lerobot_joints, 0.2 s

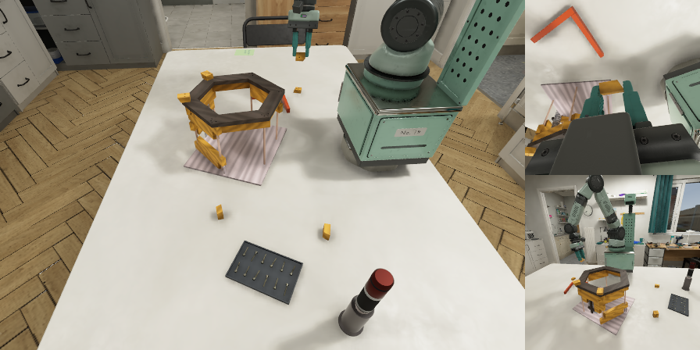R joints 35 26 -26 129 30 43 20, 204 -281 213, 4 24 -97, -97 24 2, 31. Camera 395 648 584, -4 -70 -72, -100 7 -1
{"j1.pos": 35.1, "j2.pos": 25.5, "j3.pos": -25.7, "j4.pos": 129.4, "j5.pos": 29.5, "j6.pos": 42.7, "j7.pos": 19.7, "grip.pos": 33}

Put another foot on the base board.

{"j1.pos": 33.2, "j2.pos": 24.0, "j3.pos": -22.5, "j4.pos": 128.9, "j5.pos": 30.3, "j6.pos": 50.7, "j7.pos": 20.2, "grip.pos": 22}
